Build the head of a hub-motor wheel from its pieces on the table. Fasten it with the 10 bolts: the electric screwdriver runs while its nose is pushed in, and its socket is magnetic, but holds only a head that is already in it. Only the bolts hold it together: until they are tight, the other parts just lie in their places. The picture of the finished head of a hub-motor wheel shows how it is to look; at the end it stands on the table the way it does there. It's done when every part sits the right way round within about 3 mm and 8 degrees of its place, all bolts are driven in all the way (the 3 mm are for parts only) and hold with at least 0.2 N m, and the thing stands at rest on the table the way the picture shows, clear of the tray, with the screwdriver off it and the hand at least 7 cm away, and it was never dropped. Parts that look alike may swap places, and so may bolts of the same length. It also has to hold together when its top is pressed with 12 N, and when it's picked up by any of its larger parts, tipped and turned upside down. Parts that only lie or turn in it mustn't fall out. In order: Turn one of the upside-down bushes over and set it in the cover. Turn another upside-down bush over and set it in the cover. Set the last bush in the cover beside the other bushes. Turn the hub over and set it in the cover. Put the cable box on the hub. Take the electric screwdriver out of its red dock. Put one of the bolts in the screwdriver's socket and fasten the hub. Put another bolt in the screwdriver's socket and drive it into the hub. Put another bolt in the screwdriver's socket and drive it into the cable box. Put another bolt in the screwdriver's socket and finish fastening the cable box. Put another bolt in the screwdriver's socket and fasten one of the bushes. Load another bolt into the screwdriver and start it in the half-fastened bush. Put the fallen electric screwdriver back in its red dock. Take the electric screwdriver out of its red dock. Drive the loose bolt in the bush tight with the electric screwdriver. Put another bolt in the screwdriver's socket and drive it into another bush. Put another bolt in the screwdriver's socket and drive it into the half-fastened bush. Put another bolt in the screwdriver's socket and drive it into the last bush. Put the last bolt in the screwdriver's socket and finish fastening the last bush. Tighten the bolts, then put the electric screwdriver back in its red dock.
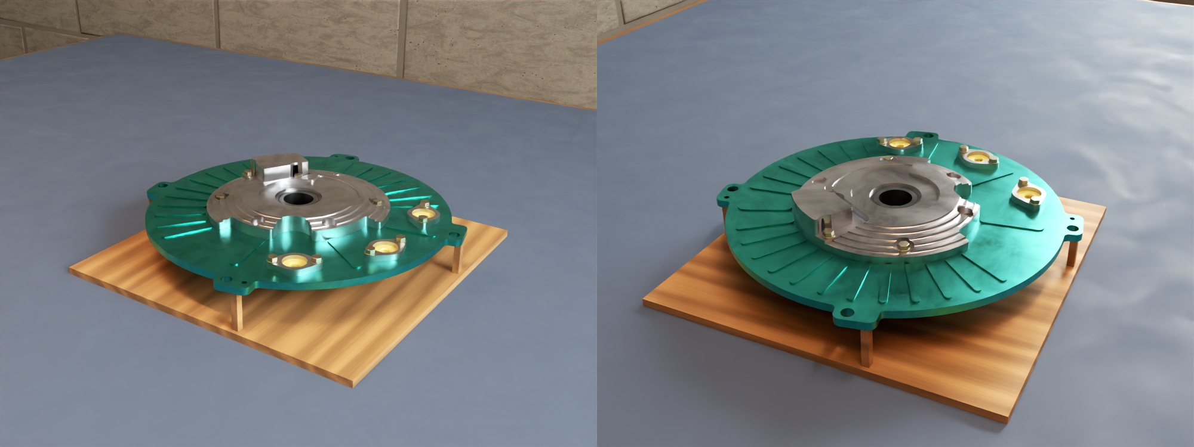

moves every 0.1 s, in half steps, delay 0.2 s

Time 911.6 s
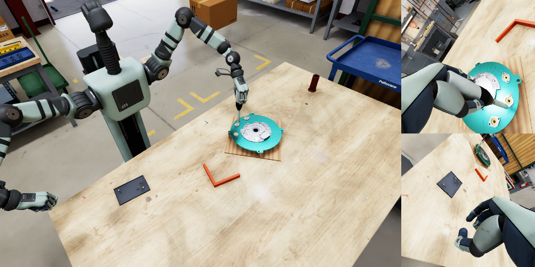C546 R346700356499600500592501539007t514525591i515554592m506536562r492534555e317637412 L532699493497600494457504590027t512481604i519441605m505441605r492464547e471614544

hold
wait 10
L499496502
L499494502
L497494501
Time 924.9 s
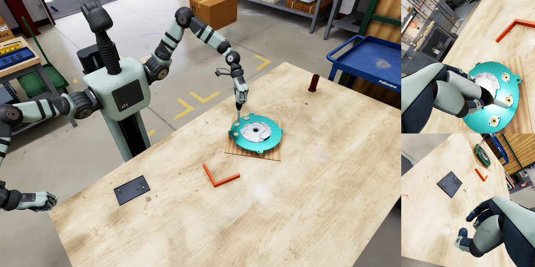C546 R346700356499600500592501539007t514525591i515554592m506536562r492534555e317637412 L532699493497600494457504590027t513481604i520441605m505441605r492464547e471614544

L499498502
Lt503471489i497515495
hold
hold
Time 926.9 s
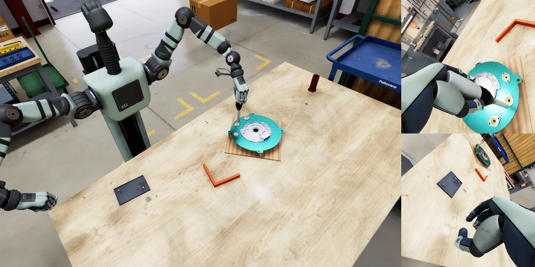C546 R346700356499600500592501539007t514525591i515554592m506536562r492534555e317637412 L532699493497600494457504590027t513481604i519441605m506441605r492464547e471614544

hold
Lt502471489
hold
hold
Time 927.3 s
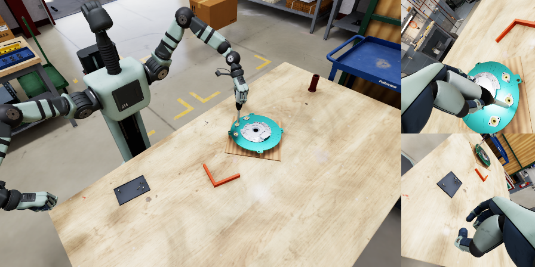C546 R346700356499600500592501539007t514525591i515554592m506536562r492534555e317637412 L532699493497600494457504590027t513481604i519441605m506441605r492464547e471614544

hold
hold
hold
hold
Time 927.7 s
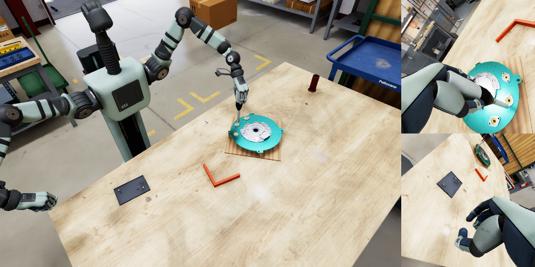C546 R346700356499600500592501539007t514525591i515554592m506536562r492534555e317637412 L532699493497600494457504590027t513481604i519441605m506441605r492464547e471614544

hold
hold
hold
hold
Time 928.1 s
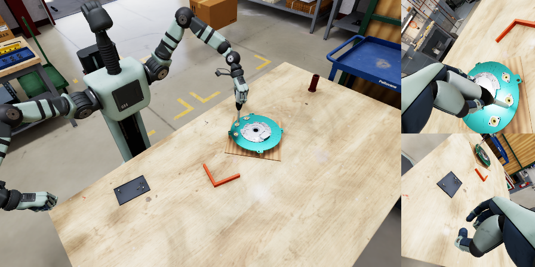C546 R346700356499600500592501539007t514525591i515554592m506536562r492534555e317637412 L532699493497600494457504590027t513481604i519441605m506441605r492464547e471614544

Li499515496
hold
hold
hold
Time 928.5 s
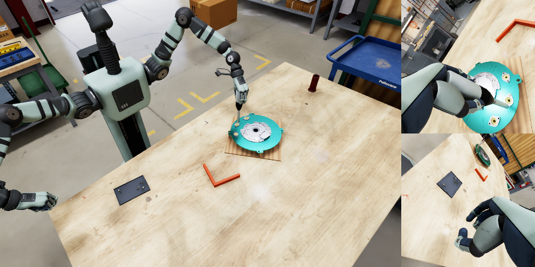C546 R346700356499600500592501539007t514525591i515554592m506536562r492534555e317637412 L532699493497600494457504590027t513481604i520441605m506441605r492464547e471614544

hold
hold
L497496501
L497494501
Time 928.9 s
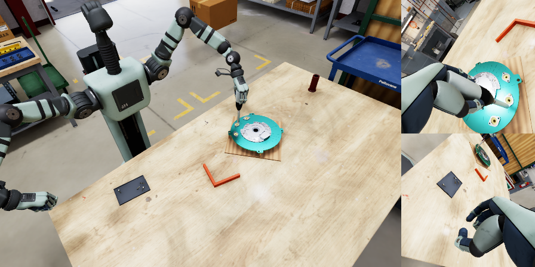C546 R346700356499600500592501539007t514525591i515554592m506536562r492534555e317637412 L532699493497600494457504590027t513481604i520441605m506441605r492464547e471614544

L499494502
L501494503
hold
L499496502
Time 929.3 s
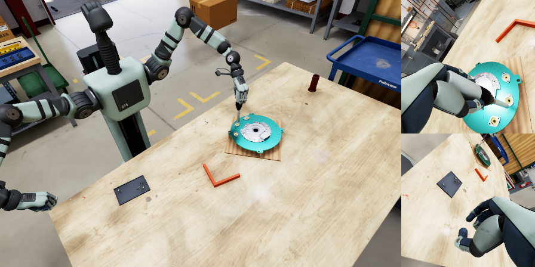C546 R346700356499600500592501539007t514525591i515554592m506536562r492534555e317637412 L532699493497600494457504590027t513481604i520441605m506441605r492464547e471614544

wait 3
L499496502
hold
hold
L497498501
L497500501
L497502501
hold
L497502501
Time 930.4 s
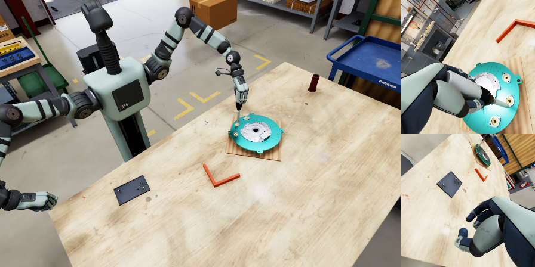C546 R346700356499600500592501539007t514525591i515554592m506536562r492534555e317637412 L532698493497600494457504590027t513481604i520441605m506441605r492464547e471614544

hold
L499496502
Lt503471489
hold
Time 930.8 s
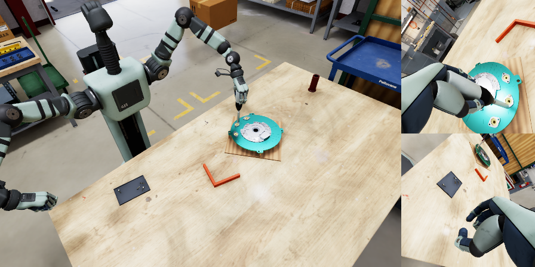C546 R346700357499600500592501539007t514525591i515554592m506536562r492534555e317637412 L532699493497600494457504590027t513481604i520441605m506441605r492464547e471614543

hold
hold
hold
hold
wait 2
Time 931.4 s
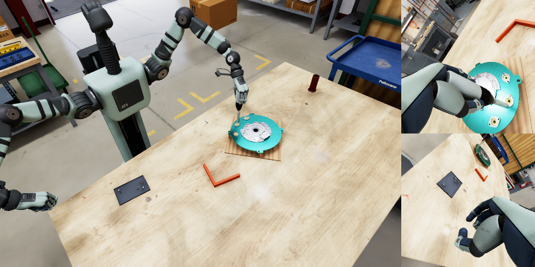C546 R346700356499600500592501539007t514525591i515554592m506536562r492534555e317637412 L532699493497600494457504590027t513481604i520441605m506441605r492464547e471614543

Lt504471489
hold
hold
hold
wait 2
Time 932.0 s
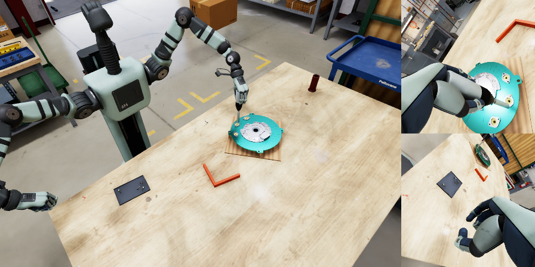C546 R346700356499600500592501539007t514525591i515554592m506536562r492534555e317637412 L532699493497600494457504590027t514481604i520441605m506441605r492464547e471614543

hold
hold
hold
hold
Lt502471489
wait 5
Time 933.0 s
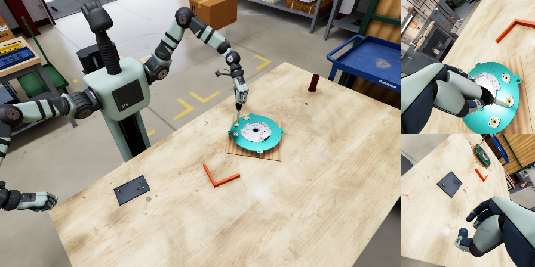C546 R346700356499600500592501539007t514525591i515554592m506536562r492534555e317637412 L532699493497600494457504590027t514481604i520441605m506441605r492464547e471614543

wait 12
L499496504
L500496506
hold
L503498505
L501498503
hold
hold
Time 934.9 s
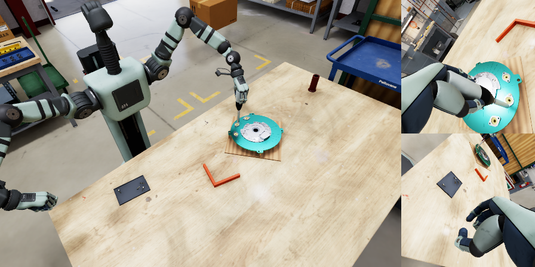C546 R346700356499600500592501539007t514525591i515554592m506536562r492534555e317637412 L532699493497600494457504590027t514481604i520441605m506441605r492464547e471614544

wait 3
L499498504
L499500504
hold
L499496502
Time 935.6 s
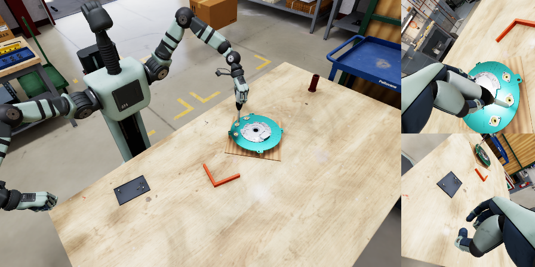C546 R346700356499600500592501539007t514525591i515554592m506536562r492534555e317637412 L532699493497600494457504590027t514481604i520441605m506441605r492464547e471614544

hold
hold
hold
hold
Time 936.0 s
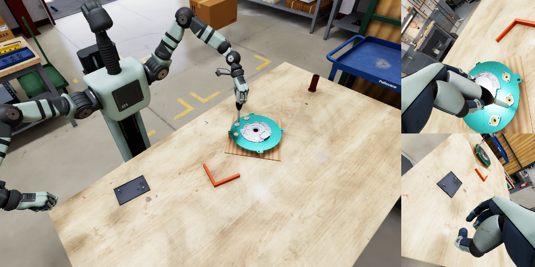C546 R346700356499600500592501539007t514525591i515554592m506536562r492534555e317637412 L532699493497600494457504590027t513481604i520441605m506441605r492464547e471614544

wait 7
Li498515495
hold
hold
Li497515495
hold
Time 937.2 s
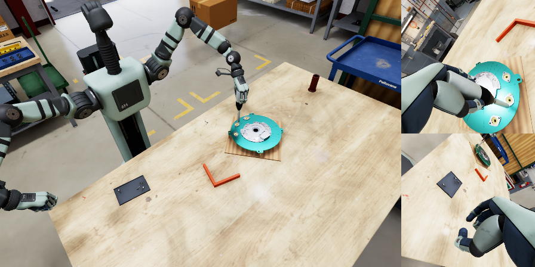C546 R346700356499600500592501539007t514525591i515554592m506536562r492534555e317637412 L533699493497600494457504590027t513481604i521441605m506441605r492464547e471614544

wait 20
Lt502472490
L499498502
L498498499
hold
hold
